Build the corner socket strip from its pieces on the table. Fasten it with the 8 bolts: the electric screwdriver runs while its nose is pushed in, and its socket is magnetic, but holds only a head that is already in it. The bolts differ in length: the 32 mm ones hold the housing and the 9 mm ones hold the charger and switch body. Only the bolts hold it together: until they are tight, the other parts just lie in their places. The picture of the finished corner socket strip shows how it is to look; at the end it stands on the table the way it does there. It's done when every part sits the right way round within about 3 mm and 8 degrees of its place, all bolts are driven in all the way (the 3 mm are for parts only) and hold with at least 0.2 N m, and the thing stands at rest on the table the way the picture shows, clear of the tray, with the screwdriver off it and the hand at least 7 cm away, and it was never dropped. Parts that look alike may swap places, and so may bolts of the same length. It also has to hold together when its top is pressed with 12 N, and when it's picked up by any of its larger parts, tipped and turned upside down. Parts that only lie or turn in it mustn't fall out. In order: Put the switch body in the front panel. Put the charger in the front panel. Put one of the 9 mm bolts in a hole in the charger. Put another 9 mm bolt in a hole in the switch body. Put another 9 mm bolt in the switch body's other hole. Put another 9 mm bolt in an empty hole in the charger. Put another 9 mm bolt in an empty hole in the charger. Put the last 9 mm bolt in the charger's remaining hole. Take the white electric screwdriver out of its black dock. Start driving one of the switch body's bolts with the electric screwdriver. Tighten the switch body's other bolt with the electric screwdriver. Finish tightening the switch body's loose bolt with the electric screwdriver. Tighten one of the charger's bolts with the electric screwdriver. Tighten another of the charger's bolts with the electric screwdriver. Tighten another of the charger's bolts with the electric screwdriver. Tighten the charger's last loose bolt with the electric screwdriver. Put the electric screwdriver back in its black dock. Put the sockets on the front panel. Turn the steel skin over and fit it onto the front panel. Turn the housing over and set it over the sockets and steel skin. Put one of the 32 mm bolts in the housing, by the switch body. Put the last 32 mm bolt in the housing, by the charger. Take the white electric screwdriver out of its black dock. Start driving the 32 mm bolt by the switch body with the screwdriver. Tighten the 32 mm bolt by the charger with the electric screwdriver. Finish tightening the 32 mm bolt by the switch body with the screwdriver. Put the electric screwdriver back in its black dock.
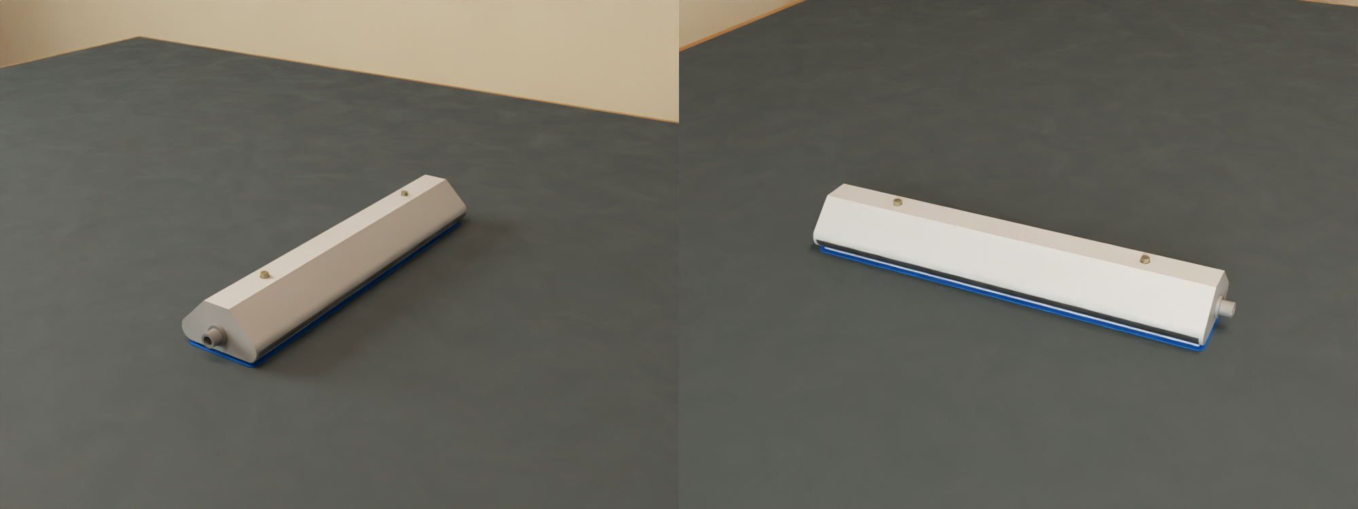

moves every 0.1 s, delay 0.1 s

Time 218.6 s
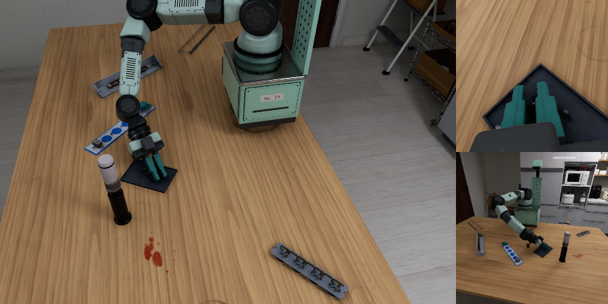C545 R453713437544560434417500444013e438630541

R500500500
hold
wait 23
R500498500
R500490500
R499484501501502499500
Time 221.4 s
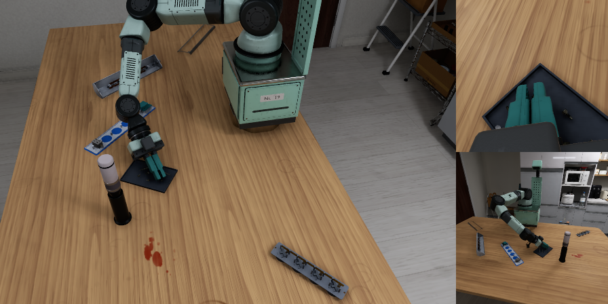C545 R453713437544560434417500444006e438630541

R494485502503506496500
R490490503505510494500
R486494504506512493500
R484495505507514492500
R484496506508515491500
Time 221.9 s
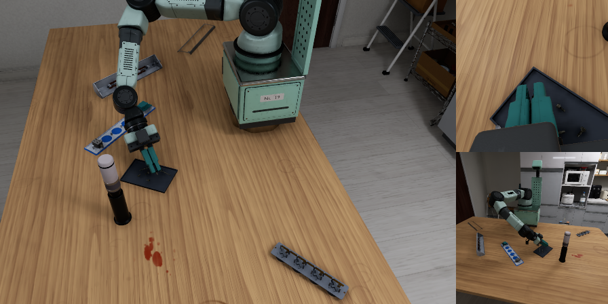C545 R449707438540562432411510456006e438622543

R485497506508514492500
R485497505508514492500
R485497504508514492500
R485497505508515491500
R485497506507515492500
